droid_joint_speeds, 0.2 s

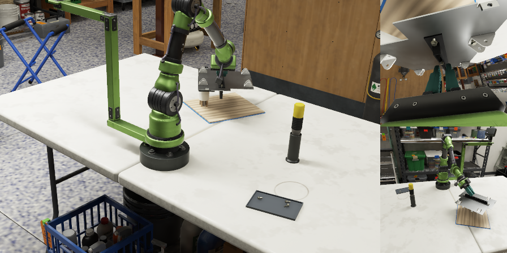R joints -1 13 2 123 79 31 -120, 461 119 929, 59 48 -66, -63 78 0, 15. Camera -1131 -1054 1618, 69 58 -43, 65 -76 3

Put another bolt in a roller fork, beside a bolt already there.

[-0.12, 0.00, -0.09, -0.19, -0.92, 0.01, 0.93, 0.85]
